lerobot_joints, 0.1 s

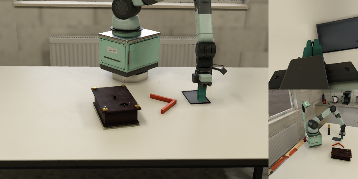R joints -17 61 -26 102 49 30 87, 479 -46 36, 0 0 -100, -79 61 0, 6. Camera 1315 -1418 710, -62 69 -38, 74 68 2
{"j1.pos": -17.1, "j2.pos": 60.7, "j3.pos": -25.5, "j4.pos": 101.7, "j5.pos": 49.2, "j6.pos": 29.7, "j7.pos": 86.5, "grip.pos": 7}

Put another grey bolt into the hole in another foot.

{"j1.pos": -15.1, "j2.pos": 60.9, "j3.pos": -24.0, "j4.pos": 99.5, "j5.pos": 45.9, "j6.pos": 29.8, "j7.pos": 79.3, "grip.pos": 0}
